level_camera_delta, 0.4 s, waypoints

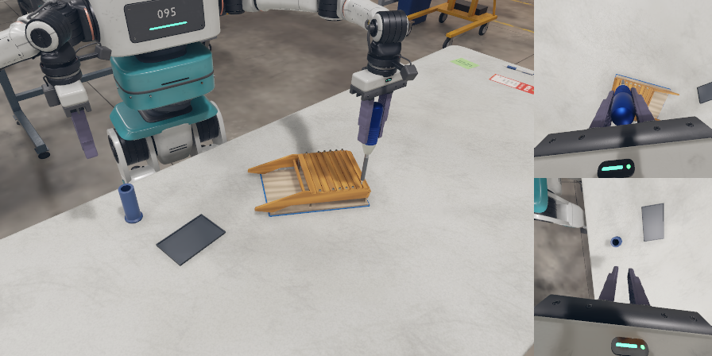R -389 541 766, 1 100 1, 51 0 -86, 22. L 246 574 867, 0 100 -1, -84 -1 -53, 37. Base. Camera 809, 0 63 77, 100 0 0

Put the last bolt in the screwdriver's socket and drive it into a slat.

R497497499499500501500 L500502500500500500490 B500500500
